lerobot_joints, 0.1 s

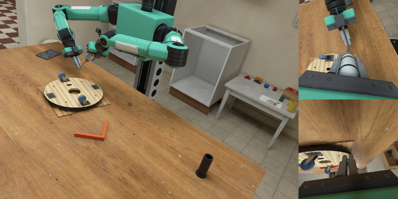R joints 71 57 -84 121 -80 48 -36, 476 -103 82, 0 71 -71, -100 0 1, 5. L joints 99 39 -99 120 -75 44 -42, 478 -5 180, -1 -65 -76, -89 35 -28, 35. Torso joints 531. Base. Camera 1305 999 752, -71 -47 -52, -63 75 19
{"right_j1.pos": 71.2, "right_j2.pos": 56.7, "right_j3.pos": -84.3, "right_j4.pos": 121.1, "right_j5.pos": -79.5, "right_j6.pos": 47.5, "right_j7.pos": -36.0, "right_grip.pos": 5, "left_j1.pos": 99.5, "left_j2.pos": 39.4, "left_j3.pos": -99.3, "left_j4.pos": 119.6, "left_j5.pos": -75.3, "left_j6.pos": 44.3, "left_j7.pos": -42.1, "left_grip.pos": 32, "t1.pos": 531.5, "forward.pos": 0.0, "left.pos": 0.0, "turn_left.pos": 0.0}

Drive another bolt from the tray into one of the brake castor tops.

{"right_j1.pos": 71.2, "right_j2.pos": 56.7, "right_j3.pos": -84.3, "right_j4.pos": 121.1, "right_j5.pos": -79.5, "right_j6.pos": 47.5, "right_j7.pos": -36.1, "right_grip.pos": 12, "left_j1.pos": 99.5, "left_j2.pos": 39.3, "left_j3.pos": -99.4, "left_j4.pos": 119.7, "left_j5.pos": -75.6, "left_j6.pos": 44.1, "left_j7.pos": -41.6, "left_grip.pos": 0, "t1.pos": 531.5, "forward.pos": -0.1, "left.pos": -0.1, "turn_left.pos": 0.0}
